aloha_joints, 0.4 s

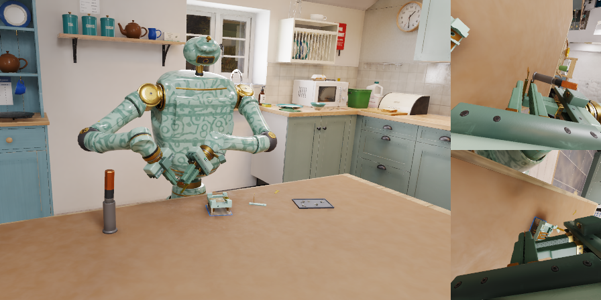R joints 33 58 -25 110 127 -101 -138, 426 -251 122, -4 60 -80, -36 73 58, 0. L joints 65 2 -81 95 46 -58 -55, 452 -215 129, 35 -73 -58, 8 -59 80, 13. Torso joints 278. Base. Camera 1618 -724 549, -84 49 -23, 49 87 4
[1.135, 0.032, -1.413, 1.655, 0.810, -1.012, -0.955, 0.12, 0.576, 1.008, -0.429, 1.918, 2.217, -1.759, -2.416, 0.00, 0.278, 0.000, 0.000, 0.000]

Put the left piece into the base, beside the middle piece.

[1.141, 0.065, -1.405, 1.722, 0.826, -1.052, -0.928, 0.12, 0.576, 1.008, -0.429, 1.919, 2.217, -1.759, -2.416, 0.00, 0.278, 0.000, 0.000, 0.000]
